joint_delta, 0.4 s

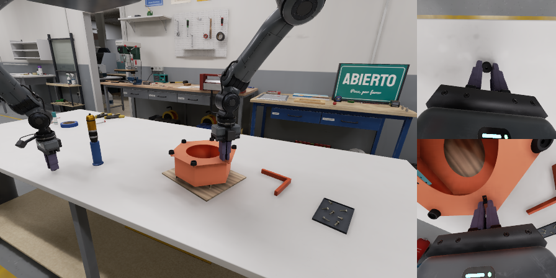R joints 68 29 -125 92 -45 -21 -91, 355 -183 892, 0 0 -100, 87 -48 0, 8. L joints -54 24 13 85 -28 -28 28, -14 456 789, 1 0 -100, -4 100 0, 22. Torso joints 663. Base. Camera -272 -577 1221, 75 57 -33, 61 -80 2

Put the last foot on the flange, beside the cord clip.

R500500500500500500501515 L469502519549483486521492 B500500500
